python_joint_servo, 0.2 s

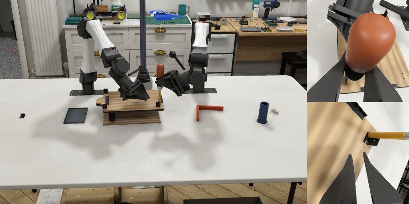R joints 30 9 112 21 65 72, 375 4 117, 29 64 -71, 44 57 69, 17. L joints 12 22 88 66 28 95, 398 55 209, -14 -87 -46, -99 16 0, 29. Camera 1876 -40 835, -90 5 -44, 5 100 0
right.servo_j([0.516, 0.162, 1.948, 0.362, 1.142, 1.256])
right.gripper.move(0.017)
left.servo_j([0.205, 0.378, 1.542, 1.144, 0.482, 1.656])
left.gripper.move(0.029)

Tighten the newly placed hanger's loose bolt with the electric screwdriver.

left.servo_j([0.205, 0.384, 1.542, 1.144, 0.481, 1.656])
left.gripper.move(0.019)
